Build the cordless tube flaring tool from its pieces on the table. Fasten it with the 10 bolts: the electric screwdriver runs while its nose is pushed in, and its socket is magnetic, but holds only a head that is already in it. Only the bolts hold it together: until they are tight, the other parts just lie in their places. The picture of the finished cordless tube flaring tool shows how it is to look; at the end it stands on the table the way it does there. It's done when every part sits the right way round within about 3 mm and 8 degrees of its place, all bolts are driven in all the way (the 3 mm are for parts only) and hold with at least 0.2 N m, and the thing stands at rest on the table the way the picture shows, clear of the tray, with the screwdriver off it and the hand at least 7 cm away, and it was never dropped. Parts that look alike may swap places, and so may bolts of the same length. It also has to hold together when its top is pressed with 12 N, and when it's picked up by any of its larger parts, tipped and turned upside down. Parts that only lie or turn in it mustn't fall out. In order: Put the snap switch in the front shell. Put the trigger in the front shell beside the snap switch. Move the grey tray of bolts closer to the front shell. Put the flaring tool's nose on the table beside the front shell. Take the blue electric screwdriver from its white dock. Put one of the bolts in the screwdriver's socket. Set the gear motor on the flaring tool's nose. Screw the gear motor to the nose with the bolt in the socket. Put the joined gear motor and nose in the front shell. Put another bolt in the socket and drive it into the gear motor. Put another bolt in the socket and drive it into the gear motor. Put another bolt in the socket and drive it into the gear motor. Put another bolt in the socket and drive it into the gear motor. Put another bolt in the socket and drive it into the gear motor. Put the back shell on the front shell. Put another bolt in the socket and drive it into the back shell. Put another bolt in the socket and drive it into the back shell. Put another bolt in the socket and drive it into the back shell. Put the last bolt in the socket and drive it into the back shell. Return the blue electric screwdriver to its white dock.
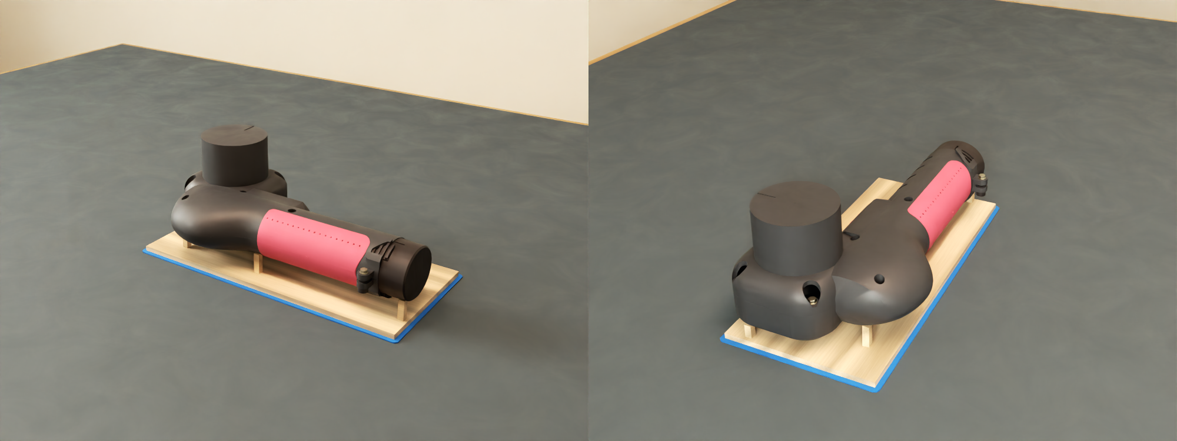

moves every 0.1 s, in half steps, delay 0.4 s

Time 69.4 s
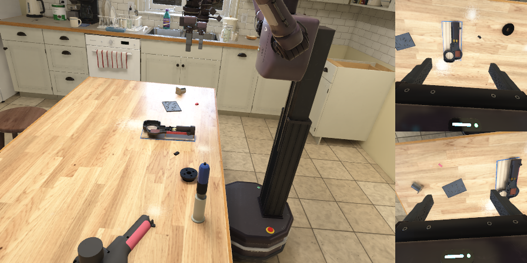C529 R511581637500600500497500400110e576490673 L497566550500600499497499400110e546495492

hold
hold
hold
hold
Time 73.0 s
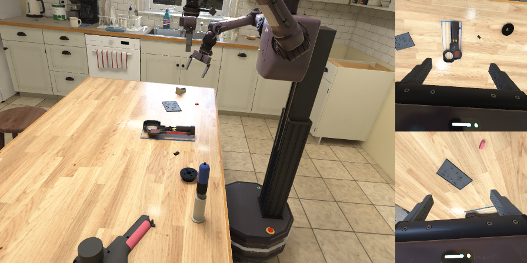C529 R507631666466592479587523457110e599543703 L497566550500600500498500400110e546495493

R526552485529444493500e454524492
R523542490527450493500
R520536496525456493500e458512491
R518530501523458494500
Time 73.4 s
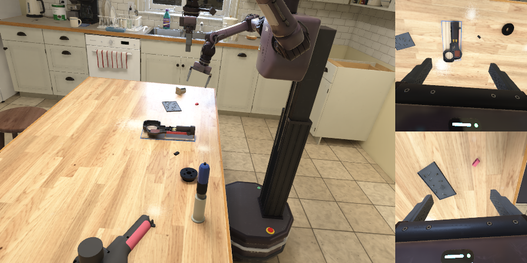C529 R512647663475596487597524492110e592552703 L497566550500600500497500400110e546495493

R511520504521462494500e464504490
R515520505519466493500
R509514506517470495500e470502491
R509512506515474495500
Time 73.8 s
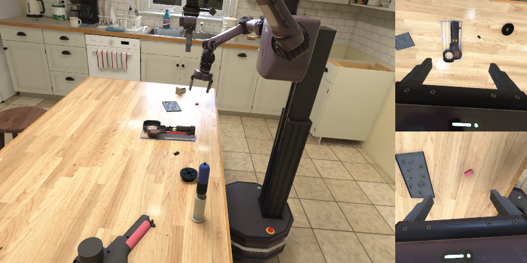C529 R516656661483599499592516535110e584556701 L497566550500600500497500400110e546495493

R503506506511480496500
R505504505509486496500e482498493
R505502503506490499500
hold
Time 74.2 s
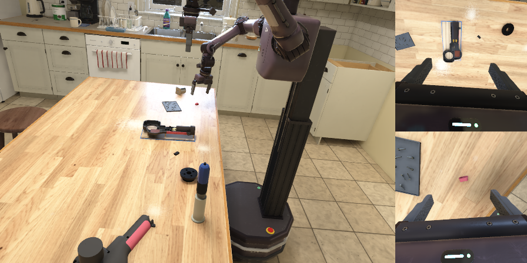C529 R518660663487599510581505559110e578556699 L497566550500600500497500400110e546495493

hold
hold
hold
hold
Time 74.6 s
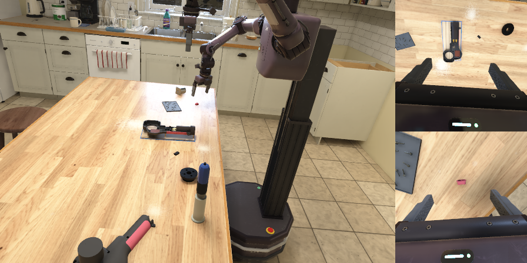C529 R519662664488598514575500567110e575556698 L497566550500600500497500400110e546494493

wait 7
R502500498502500500460 L504502497500504500500
R500508500502500500460 L503514493500516500500e503496504
R500518500500500500460 L500530488500534500492e511490502
R498532502 L498550480500556500500e512488498
R497542505 L500566476500576500485
R497536505500500502460 L499576472502586500500e494512487
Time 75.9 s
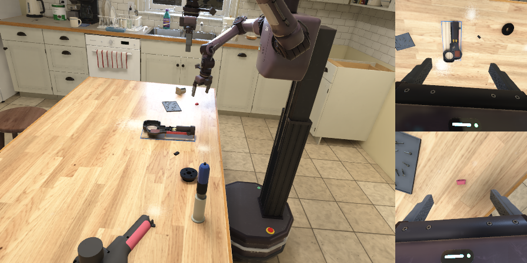C529 R519662664488598514575500567110e575556698 L497566550500600500496500400110e546494493

R498524502500500502460 L499582470502592500478e485524484
R500510500500500500472 L499584470500594502500e471542477
L499584470500592502493e464558470
L499582470500594500500e466562471
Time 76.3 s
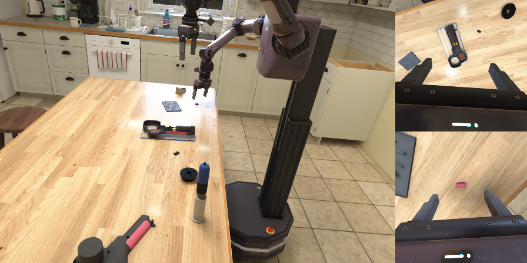C529 R518669665488598514575500566080e573558697 L496577546500600499456499410110e548493491

L499582470500594500493e471558477
L499582470500594500500e474558478
L497582470500594500494e476562478
L497582472500594502500e478564480
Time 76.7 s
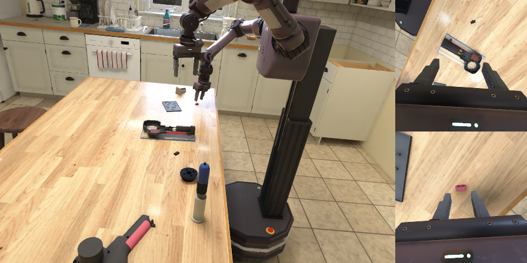C529 R517672666488598514575500567038e572560696 L495596540500600500408500460081e543501486

L499582470502594502493e485562482
L499580470502594500500e487562484
L499580470500594500493
L497580470500594502500e489550496
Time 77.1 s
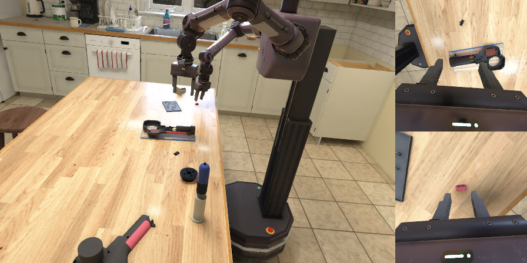C529 R517672665488598514575500567038e572560697 L494615534501600500405500531068e537515480

L499582472500594502493e492562489
L499582470500594502500e494564491
L499582470500594502494e495556497
Re493500497 L499582470500590500500e494554501
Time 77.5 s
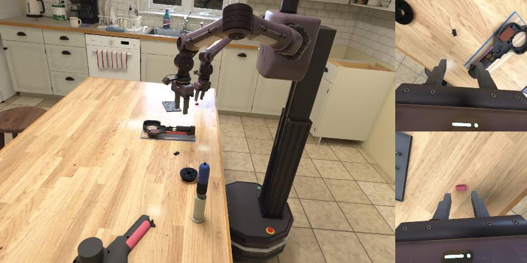C529 R517672665488598514575500567038e572560697 L493633527501600501449500586054e534527477

L498580476502580500500e495554505
Re493500495 L501578484502554502500
L503570491500526502500e495548515
L500550498
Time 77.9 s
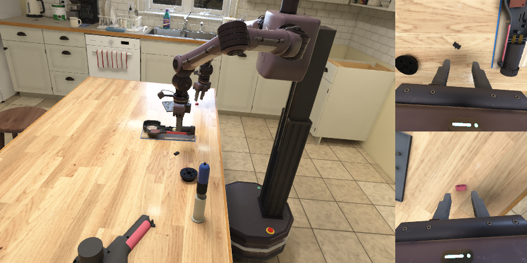C529 R518672665488598514575500567038e572560697 L493652521501600500519500598041e533540475

L506538497
L502514500
L502502500
hold
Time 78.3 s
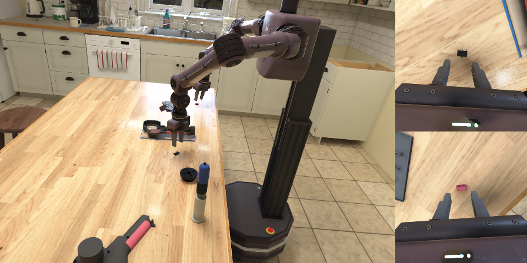C529 R517672665488598514575500566038e572559696 L492669517500600500558500581041e532550477

hold
hold
hold
hold
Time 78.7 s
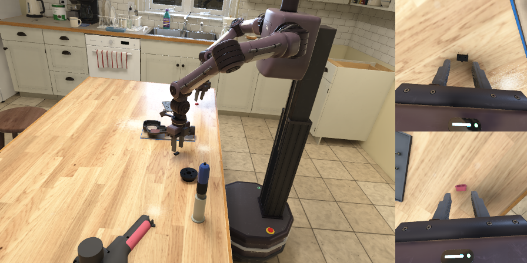C529 R517672665488598514575500567038e571559696 L492674517500600500558500581041e532554478

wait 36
R500500500500506502500 L502504500
R500502500499520504500 L500514502500502500500
R502504500495538505500 L501522504
R500506500494558509500 L500522502
R498508502492576512500 L500518502
R500510502490586512500 L502516500
R500510502488588514500 L502512498
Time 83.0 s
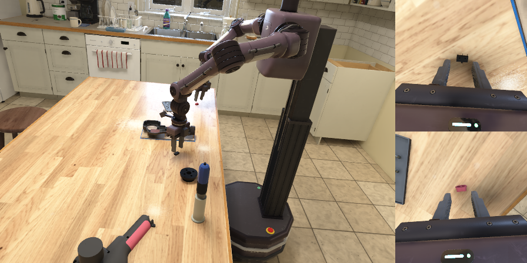C529 R517673666487598515579501561038e571559696 L492676518500600500559500581041e531555479

R498510502488588514500
R498510502488586514500e495510495
R500510502490582514500 L502498500
R500508502492570512500
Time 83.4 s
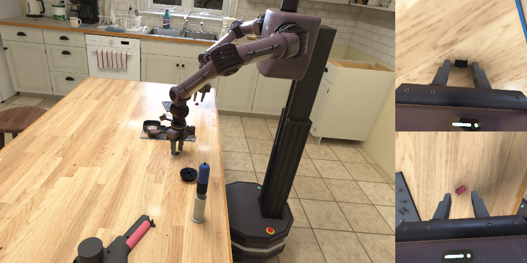C529 R517675666488598515599511511038e572562696 L492680518501600500559500581041e531558481

R500508500493550507500
R498508500497530505500
R500512500498514502500
R500510500
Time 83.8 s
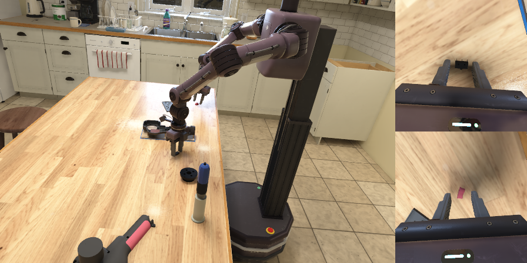C529 R516677667487598515583519447038e572564695 L492681518500600500559500581041e531559481

hold
hold
hold
hold
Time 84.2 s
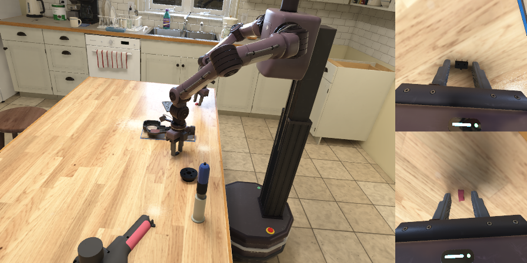C529 R516680667487598515565520427038e572566695 L492681518500600500559500581041e531559481

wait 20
R502498500
R502496500500500500493 L502498500500500500493
hold
R502498500
L502500498500500500493
hold
R502498500500500500493 L504500499500500500493
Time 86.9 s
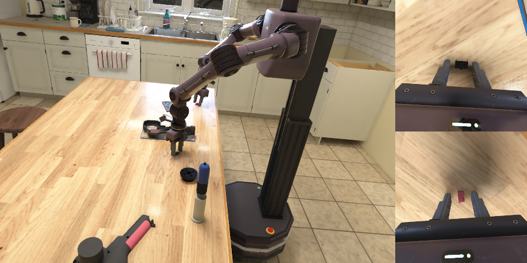C529 R516680668487598515565520427038e572566695 L492681518501600500559500581041e531559482

L502498500
R502498500500500500493 L502498498500500500493
hold
R502498498500500500493
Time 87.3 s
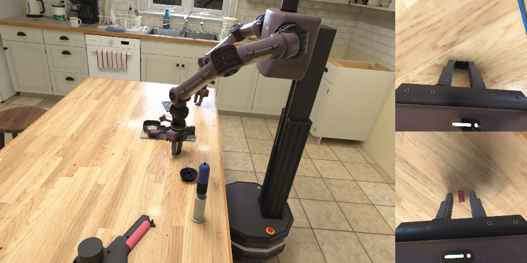C529 R516680668487598515565520427031e572566695 L492681518501600500559500581028e531559482

hold
R502498498500500502496
hold
hold
